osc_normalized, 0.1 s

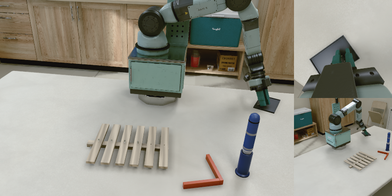R 12 519 24, 38 33 -86, 66 -75 0, 18. Camera 1276 149 682, -87 -14 -47, -16 99 1

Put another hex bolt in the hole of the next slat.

[0.009, 0.040, 0.014, 0.000, 0.000, 0.000, 1.00]
